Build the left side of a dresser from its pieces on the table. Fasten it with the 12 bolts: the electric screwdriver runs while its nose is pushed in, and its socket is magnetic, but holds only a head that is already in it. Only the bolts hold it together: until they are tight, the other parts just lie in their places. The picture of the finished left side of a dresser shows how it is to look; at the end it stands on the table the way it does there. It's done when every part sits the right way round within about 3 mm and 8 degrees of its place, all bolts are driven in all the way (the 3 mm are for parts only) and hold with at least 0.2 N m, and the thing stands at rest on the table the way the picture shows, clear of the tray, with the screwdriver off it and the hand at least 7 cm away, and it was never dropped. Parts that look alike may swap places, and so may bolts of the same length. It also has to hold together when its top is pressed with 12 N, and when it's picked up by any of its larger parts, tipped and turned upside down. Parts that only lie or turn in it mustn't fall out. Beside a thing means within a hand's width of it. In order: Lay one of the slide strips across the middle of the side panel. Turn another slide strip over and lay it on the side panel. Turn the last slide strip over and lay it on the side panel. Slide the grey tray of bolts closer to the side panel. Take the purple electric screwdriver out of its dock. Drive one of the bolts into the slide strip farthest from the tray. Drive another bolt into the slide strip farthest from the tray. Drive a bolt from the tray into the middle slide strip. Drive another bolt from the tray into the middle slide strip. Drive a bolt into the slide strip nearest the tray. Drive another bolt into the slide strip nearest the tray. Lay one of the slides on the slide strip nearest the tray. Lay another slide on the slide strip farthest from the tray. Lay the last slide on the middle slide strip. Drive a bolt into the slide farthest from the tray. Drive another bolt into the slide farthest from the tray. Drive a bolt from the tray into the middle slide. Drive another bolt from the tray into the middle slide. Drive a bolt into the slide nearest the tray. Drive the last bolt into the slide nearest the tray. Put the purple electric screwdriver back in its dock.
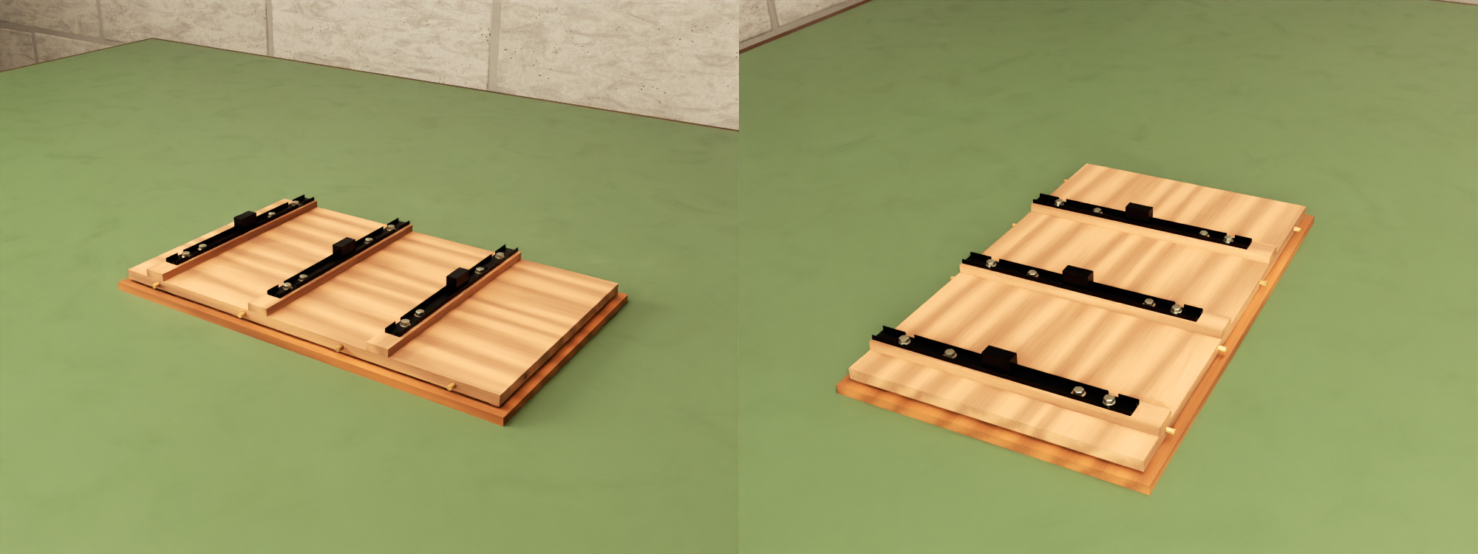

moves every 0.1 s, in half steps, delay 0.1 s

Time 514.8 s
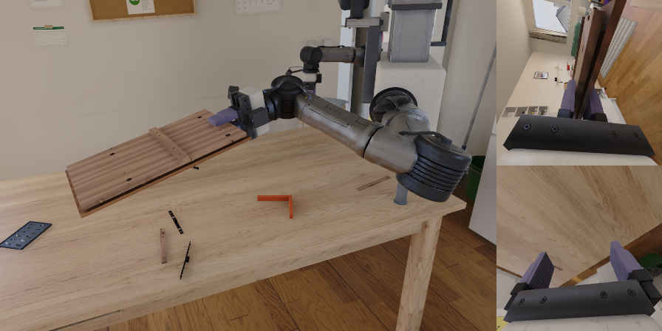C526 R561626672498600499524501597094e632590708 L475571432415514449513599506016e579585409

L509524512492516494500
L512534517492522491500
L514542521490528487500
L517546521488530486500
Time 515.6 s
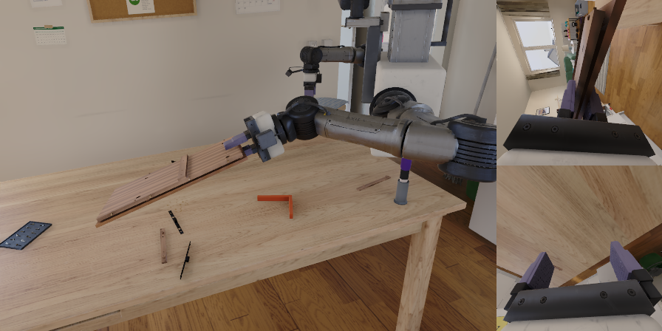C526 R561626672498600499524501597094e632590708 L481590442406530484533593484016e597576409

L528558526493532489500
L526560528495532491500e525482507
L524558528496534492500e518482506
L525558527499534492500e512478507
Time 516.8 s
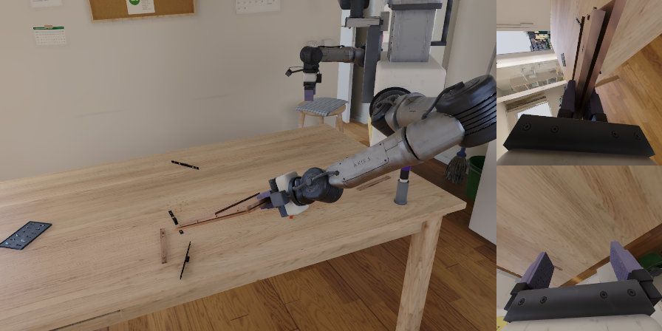C526 R561626672498600499524501597094e632590708 L500635465429543556525589463016e593563413

L539580538521528506500e468568483
L537582537521524509500
L539580535524520511500
L537580534526516512500
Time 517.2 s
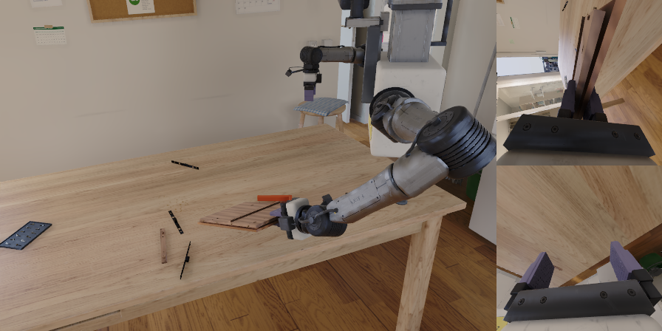C526 R561626672498600499524501597094e632590708 L509653473440529574513595473016e585578409

L533580536526512512500
L530576536524508511500
L526568528520506510500
L519558518517504508500
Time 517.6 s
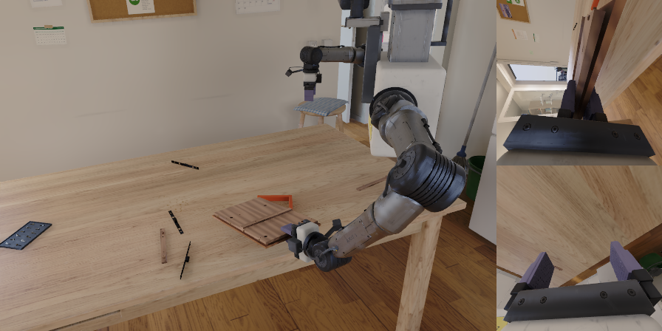C526 R561626672498600499524501597094e632590708 L516669480444512582504599488016e574594409

L509548507512502504500
L503542502509502502500
L500538500508500503500
L500536500508500503500
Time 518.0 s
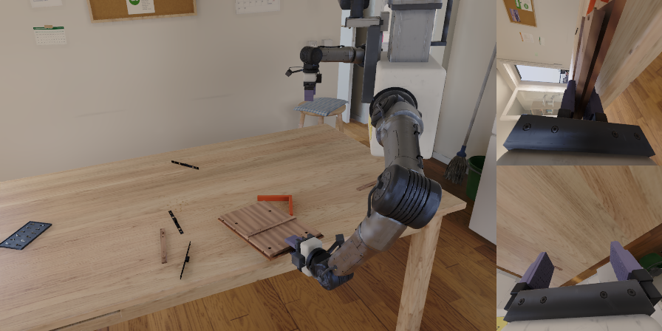C526 R561626672498600499524501597094e632590708 L517679481445506583502600494016e567603412

L501532498506500505500
L501530498506500505500
L500524500508500503500
L500520500508500503500
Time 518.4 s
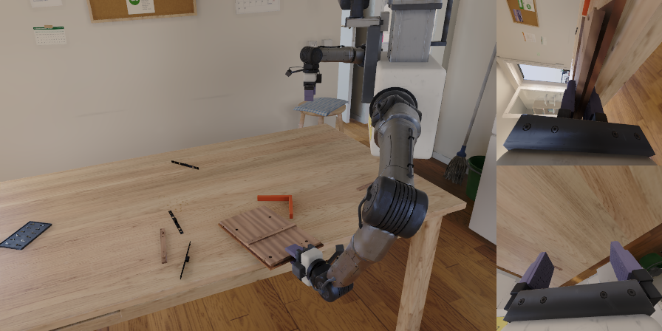C526 R561626672498600499524501597094e632590708 L518686481445503583501600497016e564610414

L500514500508500506500
L500512500506500505500
L500512500508500503500
L500512500508500503500
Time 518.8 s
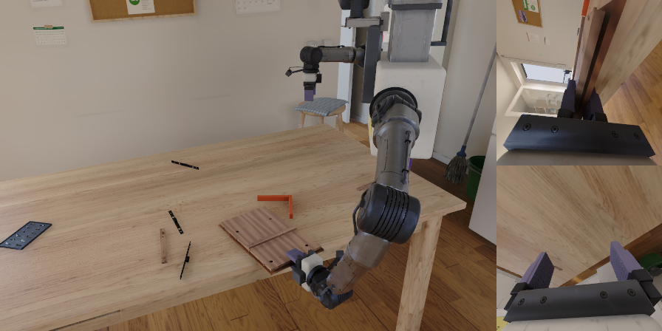C526 R561626672498600499524501597094e632590708 L518689481445499583499600501016e562614415

L500510500506500505500
L498506499
L497504500
L499502502503500502500
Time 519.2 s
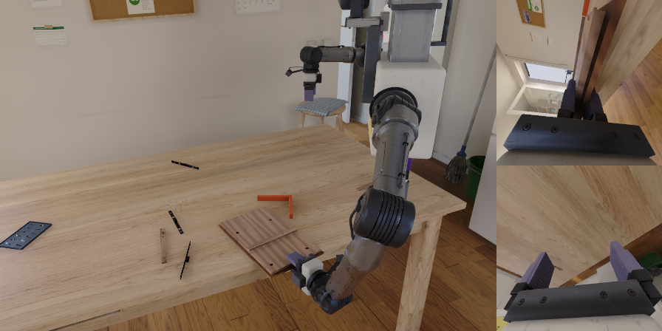C526 R561626672498600499524501597094e632590708 L518691481445496583498600503016e561617416

hold
L500500500500500500530
hold
hold
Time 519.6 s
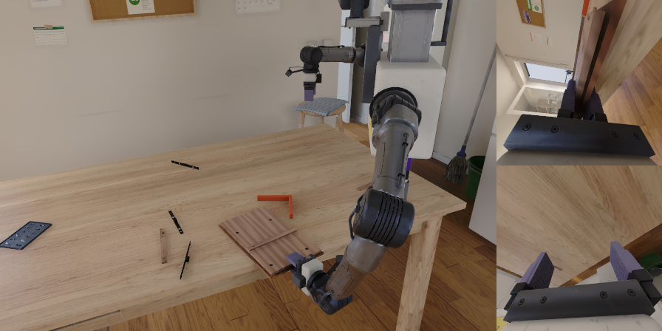C526 R561626672498600499524501597094e632590708 L518692481445496583498600503016e561617416

hold
hold
hold
hold
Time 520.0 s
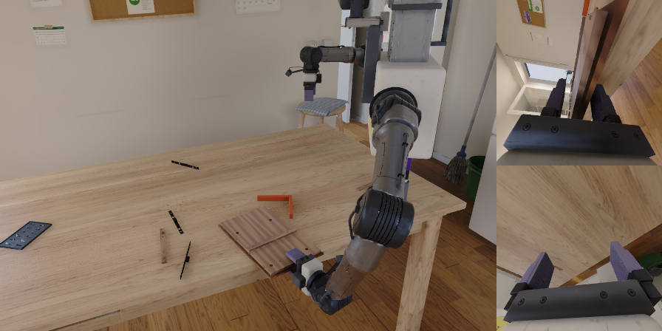C526 R561626672498600499524501597094e632590708 L518691481445496583497600503046e561617416

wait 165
L502500497
L506500489
L516498477
L521496466
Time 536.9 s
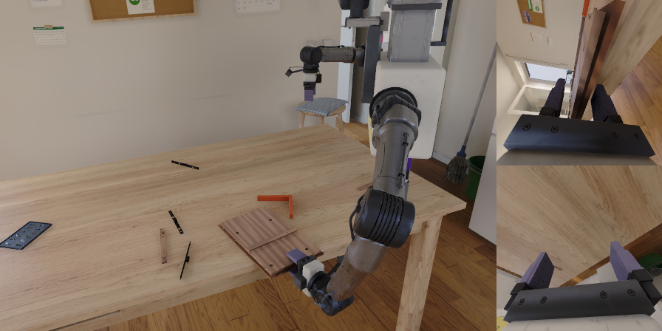C526 R561626672498600499524501597094e632590708 L519691478445496583497600503046e562616416

L529494456
L531488451
L534472450
L531454453
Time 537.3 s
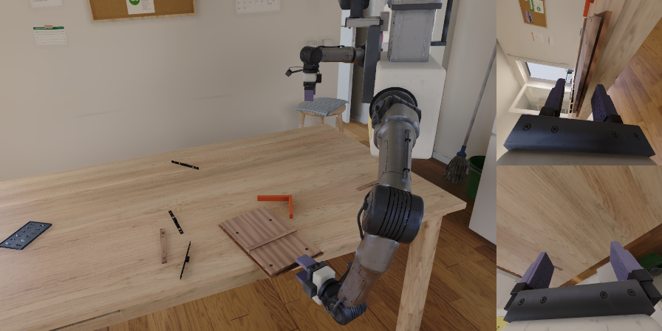C526 R561626672498600499524501597094e632590708 L526688468445496583498600503046e566611413

L525440461499504502500
L516436469496506505500
L508448483494512511500
L502466497493518515500
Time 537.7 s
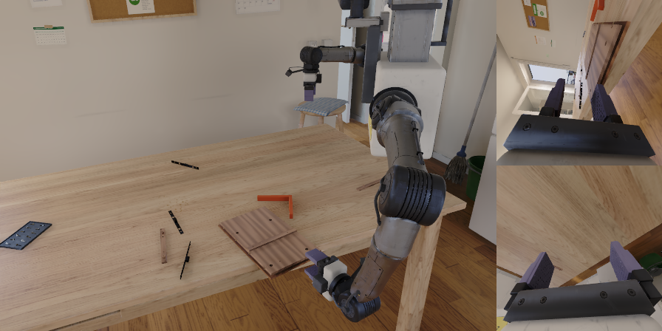C526 R561626672498600499524502597094e632590708 L530676462449497586494600500046e572598410

L495482509490522520500
L489494517486524522500
L487500520486526522500
L488502519487528523500
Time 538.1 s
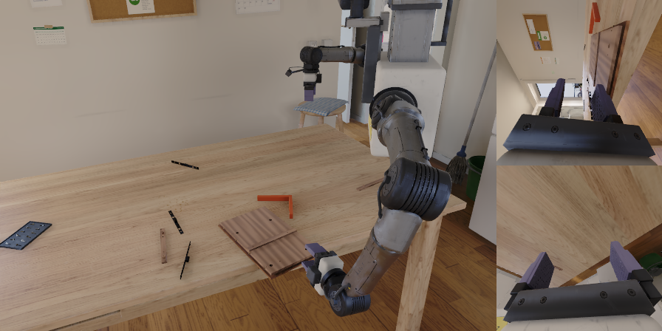C526 R561626672498600499524501597094e632590708 L529673465465498594478597494046e572597410

L488502519487528523500
L488502519484528523500
L489500517484526523500
L491500515486526522500
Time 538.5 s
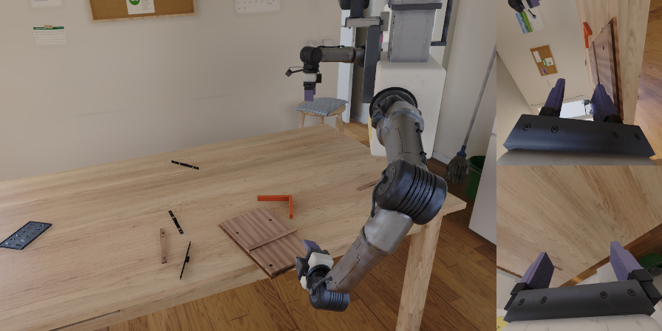C526 R561626672498600499524501597094e632590708 L527674470485504599460591490046e570599410

L491502518486528522500
L490502520487528523500
L490502520487526523500
L491500518484526523500
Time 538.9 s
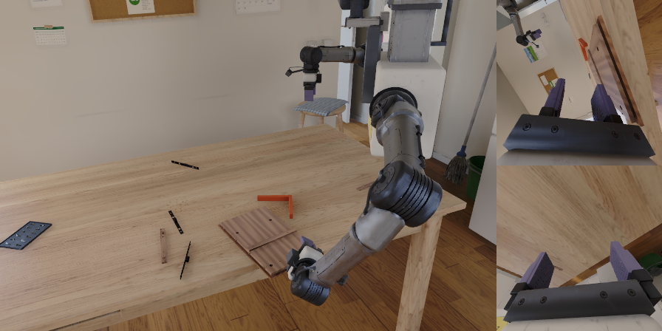C526 R561626672498600499524501597094e632590708 L526674474503513599443582491046e568600411

L492500517484526523500
L491502518486528522500
L491502518486528522500
L491502518486526522500
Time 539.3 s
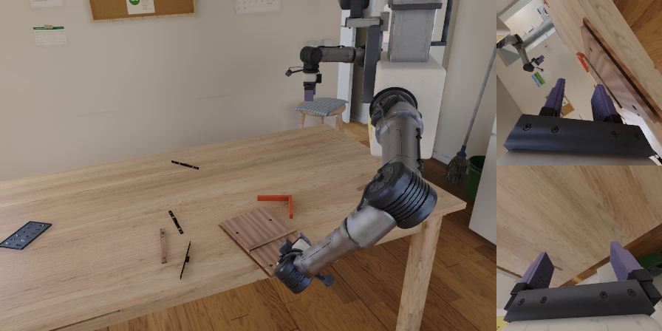C526 R561626672498600499524501597094e632590708 L525675478520526594429570496046e566601412

L491504515487526523500
L489504517486526525500
L491502518484528523500
L491502518486528522500
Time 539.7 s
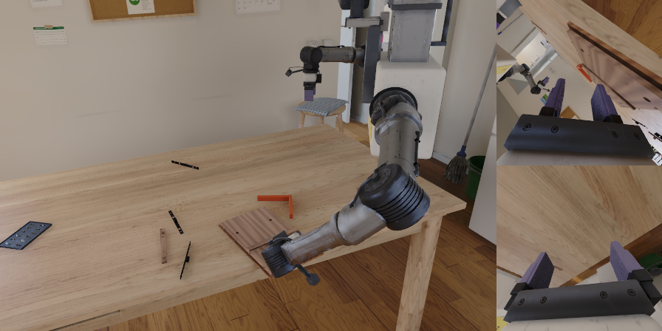C526 R561626672498600499524501597094e632590708 L524676482532541585418556504046e563603413

L489502517486526522500
L489504517486526522500
L491502515487528523500
L491502515487528523500
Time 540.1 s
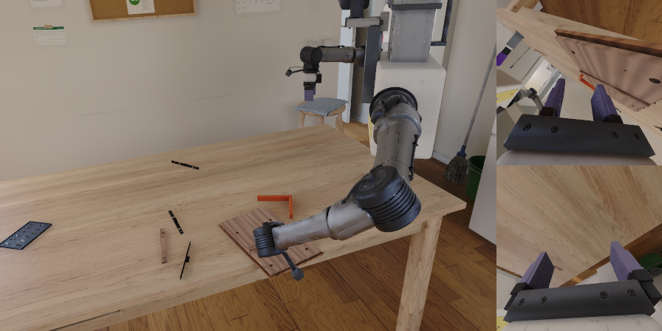C526 R561626672498600499524501597094e632590708 L522677485540555573411543517046e560604414

L489500517484526523500
L489500517484526523500
L489500517486526522500
L489502517486526522500e478502508
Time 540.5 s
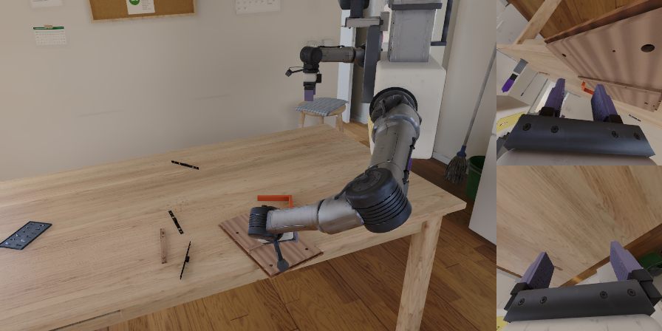C526 R561626672498600499524501597094e632590708 L520678488543570558410530531046e556606416

L489502514486526522500
L489502514486528525500
L491504515486528525500
L488504519486526522500
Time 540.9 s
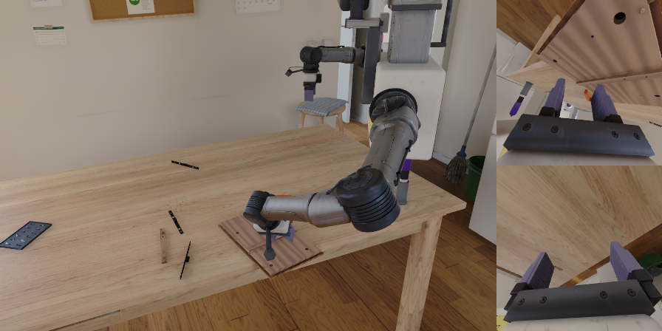C526 R561626672498600499524501597094e632591708 L518679491539582541413518546046e552607418

L488502516486526522500
L488502516486528522500
L489502517486528522500
L488502519486526525500
